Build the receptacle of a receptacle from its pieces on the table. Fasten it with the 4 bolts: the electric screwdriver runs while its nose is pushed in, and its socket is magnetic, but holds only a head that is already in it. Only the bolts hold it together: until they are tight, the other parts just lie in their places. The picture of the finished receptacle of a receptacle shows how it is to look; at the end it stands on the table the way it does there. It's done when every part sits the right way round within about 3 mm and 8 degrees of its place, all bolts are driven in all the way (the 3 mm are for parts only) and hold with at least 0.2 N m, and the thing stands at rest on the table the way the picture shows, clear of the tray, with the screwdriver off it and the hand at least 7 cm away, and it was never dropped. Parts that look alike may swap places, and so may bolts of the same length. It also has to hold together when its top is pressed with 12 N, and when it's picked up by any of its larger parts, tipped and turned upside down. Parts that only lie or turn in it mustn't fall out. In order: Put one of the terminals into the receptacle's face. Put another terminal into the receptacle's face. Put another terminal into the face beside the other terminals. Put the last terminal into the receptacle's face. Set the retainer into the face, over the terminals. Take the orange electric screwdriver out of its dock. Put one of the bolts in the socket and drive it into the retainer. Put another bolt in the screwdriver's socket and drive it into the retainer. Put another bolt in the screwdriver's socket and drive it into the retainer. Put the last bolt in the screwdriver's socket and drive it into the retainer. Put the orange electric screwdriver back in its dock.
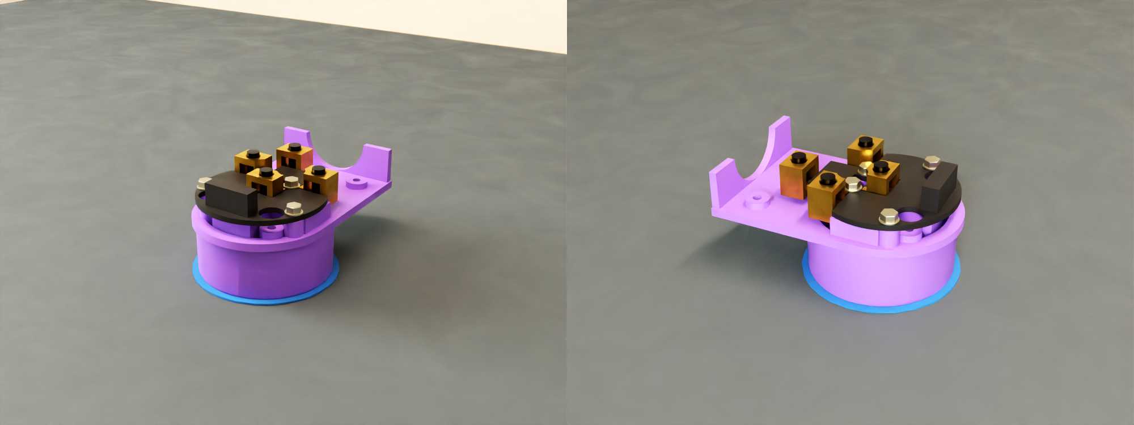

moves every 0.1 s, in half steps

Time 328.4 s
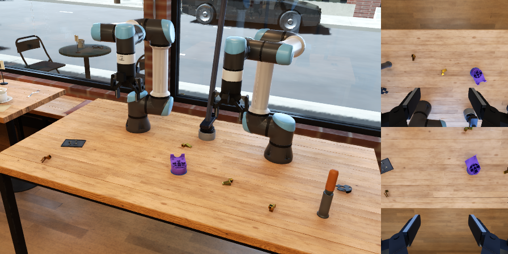C525 R445631591500600500593500465085 L549632553500600501407500536085

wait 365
R503502500500498500460 L501502499
R516508499500494503460 L513510496
R533518496500486506460 L527520490
R554532495500476508462 L545532483
R574542492501468510500 L562542478
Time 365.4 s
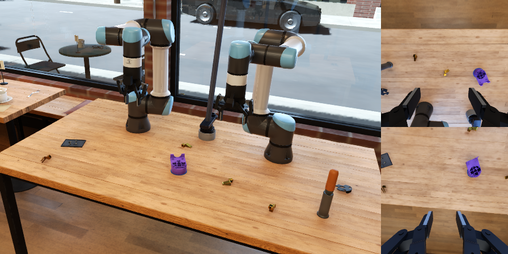C525 R452635590496600500597504475037 L555637551500600502407500536085

R584546491501464513500 L568548475
R591552492503462514500 L575556471
R591550492504462513500 L577554472
R589548491504460513500 L578552474
R589550491504460513500 L578554474
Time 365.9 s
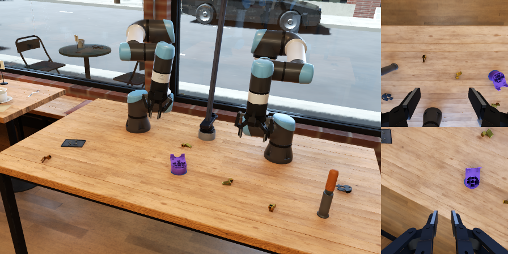C525 R476648588483599500598517511026 L575651543499600502407499536085

R592552494506462511500 L580558470
R589552494507462513500 L578556471
R589552494507462513500 L578554471
R591554492510462513500 L580556470
R592552491511462514500 L578558471
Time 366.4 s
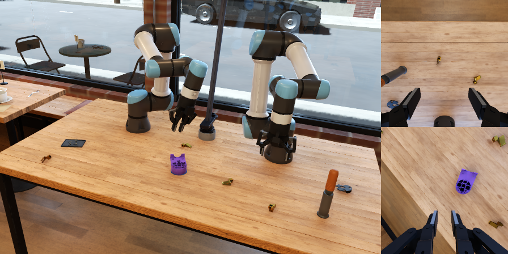C525 R501663586471596499584526547026 L597667535499600502407498536085

R589550491511462514500 L572552474
R592552491513462513500 L565548475
R592552491513462513500 L547536482
R589552491514464511500 L528522489
R589552494515464513500 L514510494
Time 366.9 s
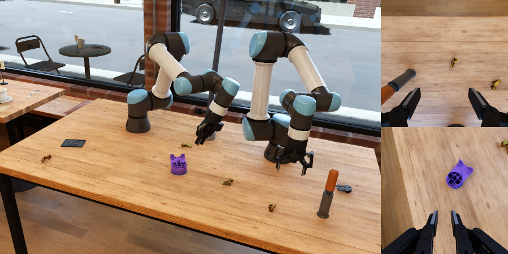C525 R524675584460592498561528574026 L611677530499600502407498536085

R591552492517464514500
R592552494517464514500 L500500500
R588550492518466513500
R591550492518466513500
R589552491520466514500
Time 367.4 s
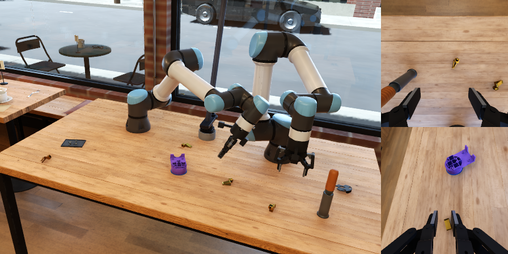C525 R552691581448585497525518595026 L612678530500600501407499536085

R589552491521468513500
R586554491521470513500
R574562492518472513500
R552568493515478510500
R523556495508488506500
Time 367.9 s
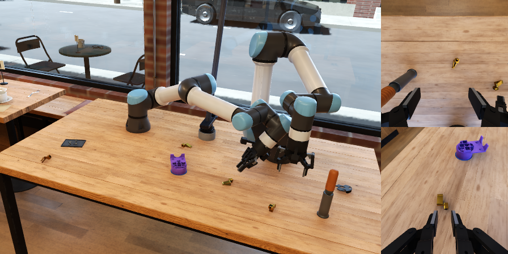C525 R573706579439579497497502600026 L612678530500600501407499536085

R504542499504496501500
R497520497
R499506499500500500500
hold
hold
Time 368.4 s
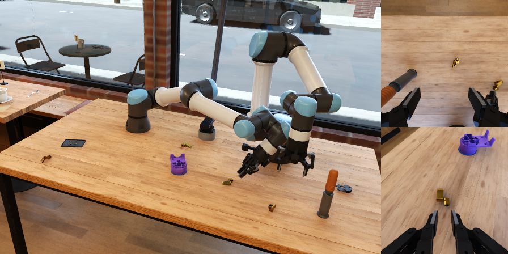C525 R573712579438578497495500600026 L612678530499600501407499536085

hold
hold
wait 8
R496506501
R489514503
R482520504
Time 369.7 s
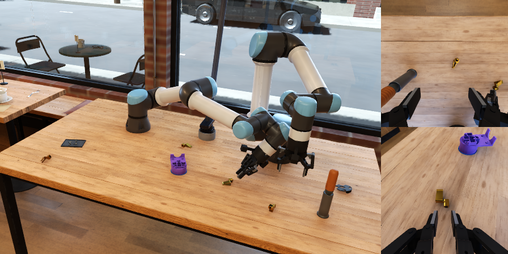C525 R571714579438578497495500600026 L612678530499600501407499536085

R480522505500502500500
R484520504
R486518503
R487514501
R492510500
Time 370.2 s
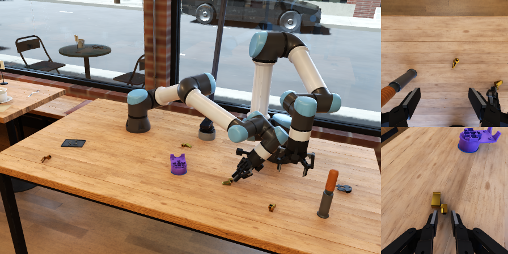C525 R567719580438578498496500600026 L612678530499600501407499536085

R494508500
R494508500
R496506499
R497504500
hold
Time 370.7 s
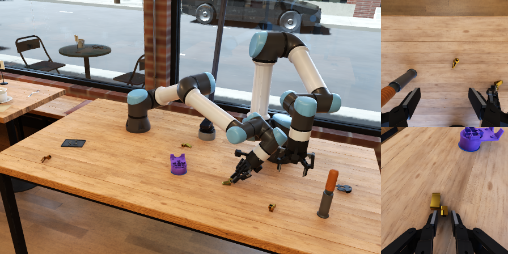C525 R566721580438578498496500600026 L612678530499600501407499536085

hold
R500500500500500500481
hold
hold
hold
hold
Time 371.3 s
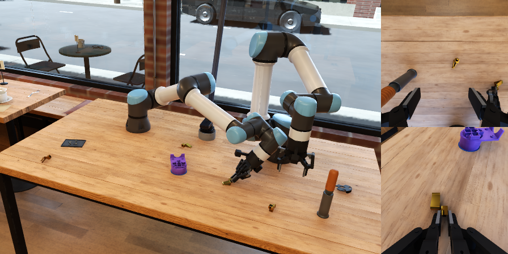C525 R566721580438578498496500600011 L612678530499600501407499536085

R500494500
R500484500
R500470500
R500460500
R500458500
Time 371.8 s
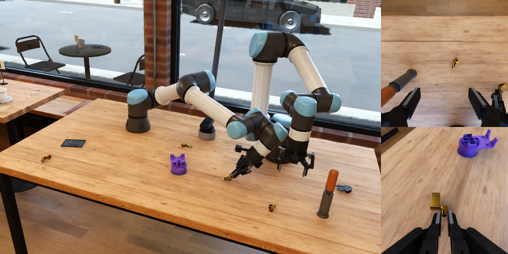C525 R566715580438578497496500600011 L612678530499600501407499536085

R501464499
R500476500501500501500
hold
hold
hold
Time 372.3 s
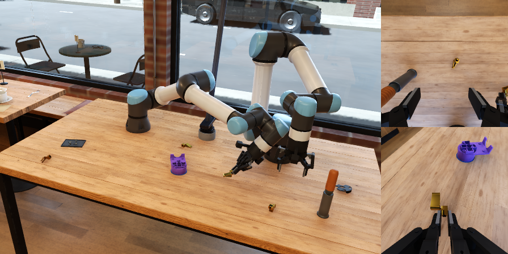C525 R566709580438578498496500600011 L612678530499600501407499536085

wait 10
R500498500
R496486501501500496500
R487472504503500492500
R466462511504502476500
R442466521506502460500
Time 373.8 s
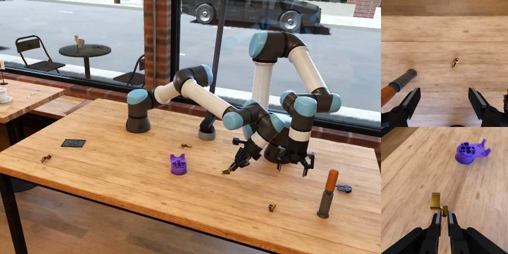C525 R562705582444583500497498600011 L612678530499600501407499536085

R428468526509502449500
R420476530512502444500
R419480532512504444500
R416480532510504442500
R419480532512502444500
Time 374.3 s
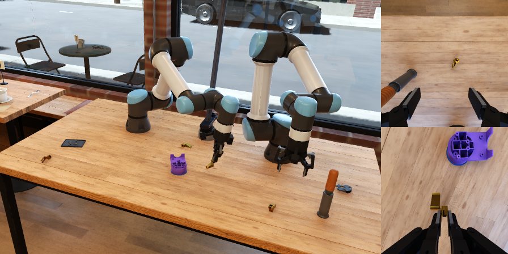C525 R543699589485599508496491600012 L612678530499600501407499536085

R419480532512502444500
R419480532513504445500
R416478532513504442500
R418480530513502445500
R416482529513502445500
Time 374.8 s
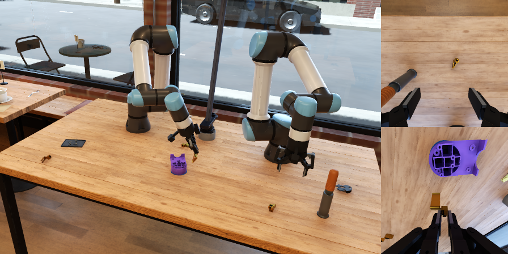C525 R519693598542589519491484598011 L612678530499600501407499536085

R425494526513502451500
R439510521510502459500
R462524512507500473500
R480532505506500486500
R494524503
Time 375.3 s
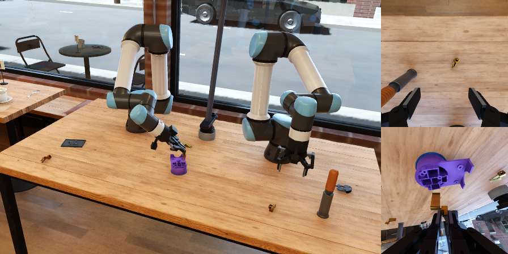C525 R505696603568569524486480597011 L612678530499600501407499536085

hold
R499500499
hold
hold
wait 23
R500502500
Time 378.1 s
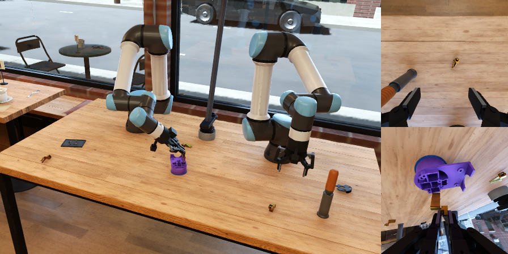C525 R505698603568569524486479597011 L612678530499600501407499536085

R500504500
R499508501499500499500
R499508501
R499508501
R500506500
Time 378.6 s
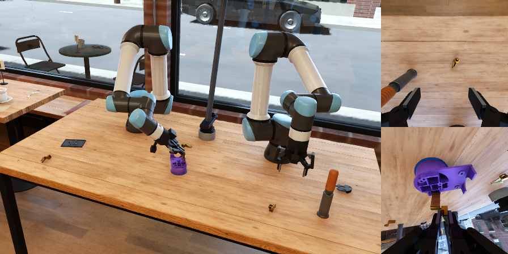C525 R504700603568569524486480597011 L612678530499600501407499536085

R500506500
hold
R500502497
hold
hold
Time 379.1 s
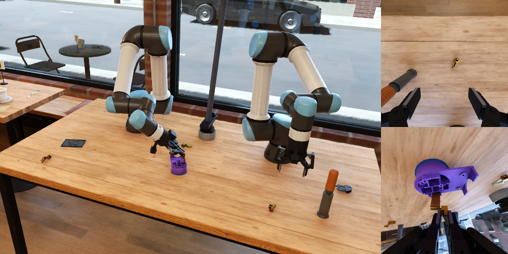C525 R505700603568569524486480597011 L612678530499600501407499536085

R500502500494500500500
R500504503490500498500
R500506506487500498500
R499506507486500500500
R499508507484500498500
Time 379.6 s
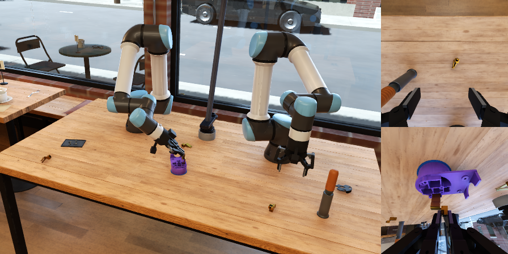C525 R504702604569571517486490598011 L612678530499600501407499536085

R500508508486500497500
R500508508489500497500
R500508506492500500500
R500510503494500500500
R499510501
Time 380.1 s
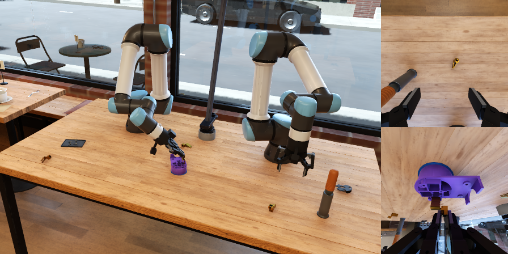C525 R504704606570571511486499599011 L612678530499600501407499536085

R499512501
R501512501
R501510501
R501510501
R501510501
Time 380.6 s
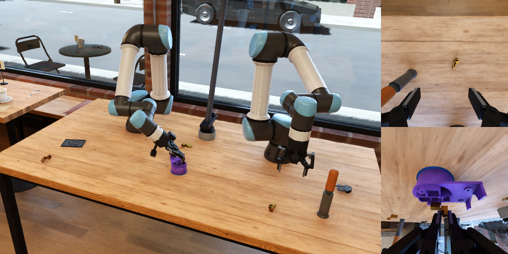C525 R504707606570571511486499599011 L612678530499600501407499536085

R501510501
R501510501
R501508501
R499506501
R499506501
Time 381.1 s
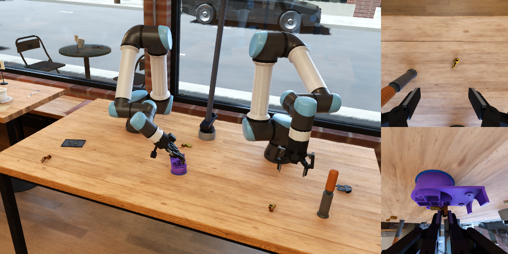C525 R504709606570571510486499599011 L612678530499600501407499536085

R500506500
R499504499
hold
R497504500
R500504500
hold
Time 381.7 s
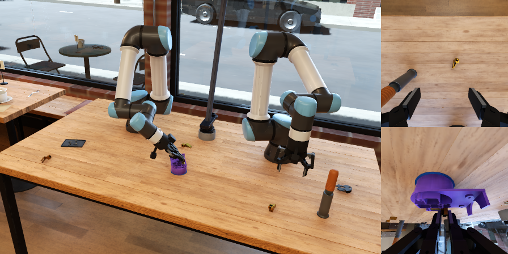C525 R504710606570571511486499599011 L612678530499600501407499536085

R500500500
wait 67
R500500500500500500514
R500500500500500500506
hold
hold
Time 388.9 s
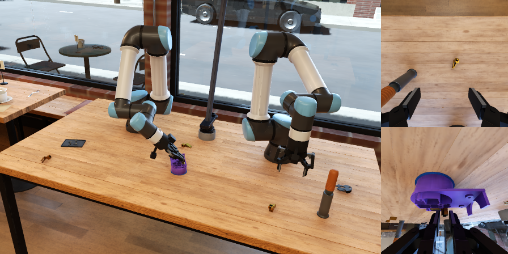C525 R504710606570571511486499599018 L612678530499600501407499536085

hold
hold
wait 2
R494494500
R482484498
R473468495
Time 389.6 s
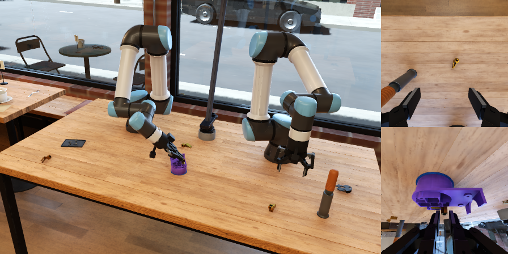C525 R502708606570571511486499599018 L612678530499600501407499536085

R468450493
R462444501501502501500 L494500506500502500460
R450450515501502504500 L483500517499508499460
R439464529504504507500 L469500534497514497460
R425478543507506510500 L456500552497520494475
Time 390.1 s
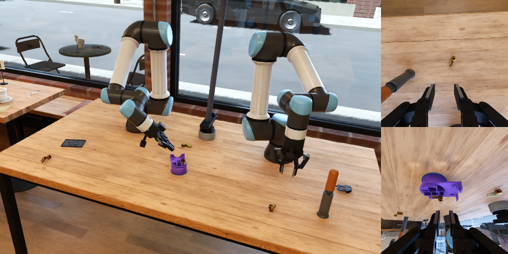C525 R492697607569572509488499599018 L610678532500600501408500539039

R415486553507508513500 L443502567497526494500
R413492554507508513500 L438504574496528493500
R410494554508508514500 L434504579496530493500
R410494554508508514500 L433504580497530491500
R410492554508508514500 L433506580499530493500
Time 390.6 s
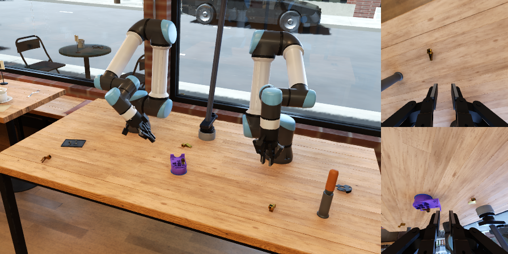C525 R468693621561579508497492600018 L593679552506600496422507562026

R410492554508508514500 L434506579499530493500
R408492557507508516500 L431506581499530490500
R412494556506508514500 L433506577500530492500
R409494556507508513500 L431510581500530492500
R409494553508508514500 L431510579499530490500
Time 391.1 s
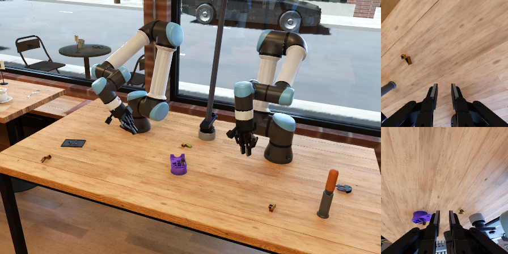C525 R443691636552585506508488599018 L575681574514599491443515581026

R409492553507508516500 L431510579500530489500
R408492554506508514500 L431510579502530490500
R410492554506510514500 L434510576502528490500
R410492554506510514500 L434514576503528489500
R412492553506510514500 L436514574502528487500
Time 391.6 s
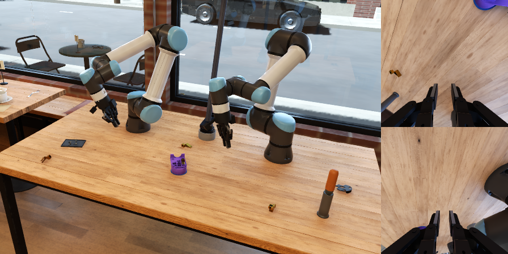C525 R416688653542591505520486597018 L555684598522596485473521594026

R408490554506510514500 L434516579502530487500
R408490554506510514500 L434516579503528486500
R409490556506510514500 L434518579503528486500
R409492556504510513500 L434518579503528486500
R409492556504510513500 L433518577504526484500
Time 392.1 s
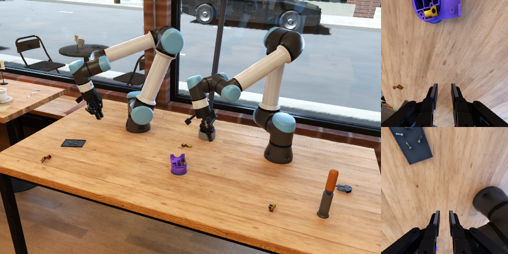C525 R391685668531595504532486594018 L537689620531592478504522597026

R408492554504510513500 L433520574504526484500
R406492556504512513500 L433524574506526483500
R406494556503512514500 L434526576504526482500
R408494554503512514500 L434526576504526482500
R409494553501510513500 L436526574506524480500
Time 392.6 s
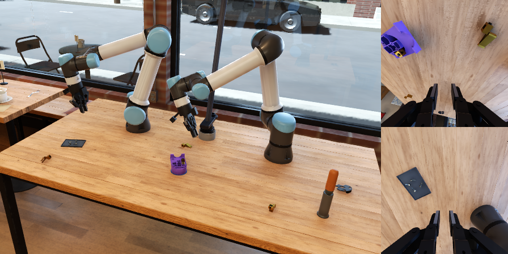C525 R366683683521598503543488589018 L519694641540587471531517593026

R406492556501512513500 L434528576506524480500
R409492556501512513500 L434526573506524480500
R410492554501512513500 L436526571507524479500
R409492553501512513500 L441534569507522479500
R412492553500510514500 L456546555506518483500
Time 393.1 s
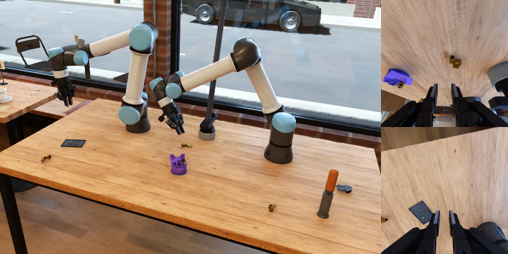C525 R341680697510599502554493584018 L501702661549580465554504584026

R412492553500510514500 L471552536504512487500
R417492550500512511500 L489546514501506493500
R430494540498510510500 L500530500
R450496529500506508500 L503514497
R472498517 L500502497
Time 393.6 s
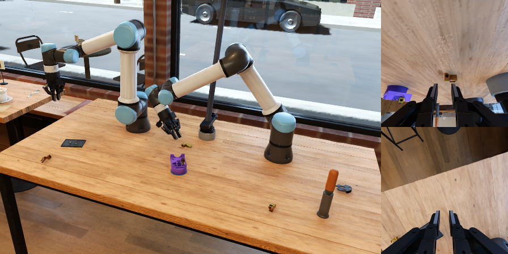C525 R321678710501600500562499579018 L498712666552577463559499581026

R489500508500502503500
hold
L500500500
hold
hold
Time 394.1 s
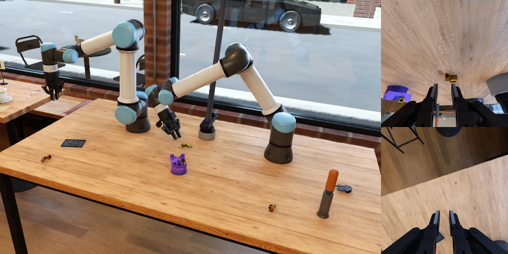C525 R320678711500600500562500578018 L498712666552577463559499581026

hold
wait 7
L504508501501500501500
L510518502
L514526497500500503500
L516526496
